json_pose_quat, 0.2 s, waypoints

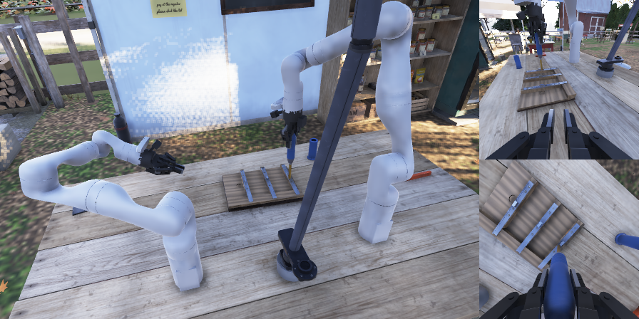R 408 -151 983, 0 -1 -100, 59 -80 1, 32. L 448 313 921, -32 -88 -36, -94 34 0, 14. Camera -545 268 1596, 81 -17 -56, -24 -97 -5
{"right": {"position": [0.408, -0.151, 0.983], "rotation": [0.004, 0.950, 0.313, -0.004], "gripper": 0.032}, "left": {"position": [0.448, 0.313, 0.921], "rotation": [0.465, 0.473, -0.674, 0.326], "gripper": 0.014}}

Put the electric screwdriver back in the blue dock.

{"right": {"position": [0.408, -0.152, 0.978], "rotation": [0.004, 0.950, 0.313, -0.003], "gripper": 0.022}}
